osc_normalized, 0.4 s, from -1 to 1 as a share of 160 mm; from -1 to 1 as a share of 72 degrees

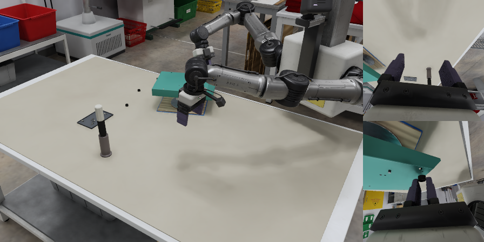R 233 -472 169, 10 52 -85, -98 20 0, 15. L 671 -53 259, 3 -13 -99, 96 29 0, 80. Base. Camera 1321 771 899, -50 -68 -53, -80 60 -1

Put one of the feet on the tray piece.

[-0.003, 0.044, -0.068, 0.000, 0.000, 0.000, 0.70, 0.000, 0.000, 0.000, 0.000, 0.000, 0.000, -0.69, 0.000, 0.000, 0.000]
